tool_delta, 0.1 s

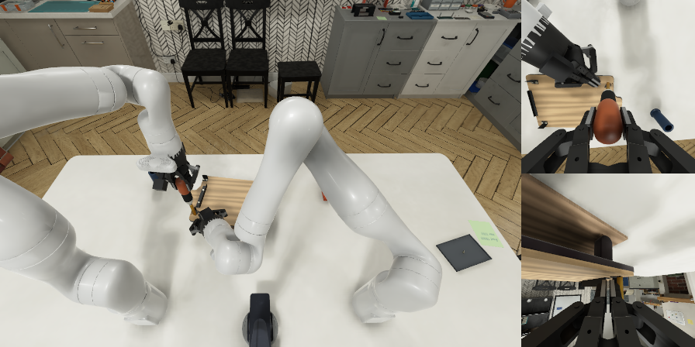R -191 706 393, -46 59 67, -82 0 -57, 3. L -232 557 418, 0 100 -1, -99 0 11, 34. Camera 1581, 0 77 63, 100 0 0

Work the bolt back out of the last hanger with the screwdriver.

R500500500500500500503 L499500500500500500490
